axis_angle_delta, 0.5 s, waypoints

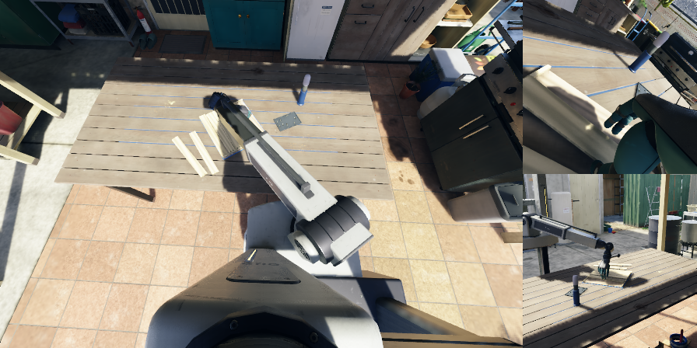R 684 310 38, 0 0 -100, 45 -89 0, 48, tips 15 16 122, 24 79 123, 6 79 123, -9 32 78, -18 32 70. Base. Camera 10 174 884, 36 1 -93, 3 -100 0

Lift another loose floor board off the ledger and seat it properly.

position: 0.1 -0.1 -1.4; rotation: 0.52 -0.15 -0.84 0.4; thumb: 0.0 0.0 0.0; index: 0.0 0.0 0.0; middle: 0.0 0.0 0.0; ring: 0.0 -0.1 -0.1; little: 0.0 0.0 0.0
base: 0.0 0.0 0.0
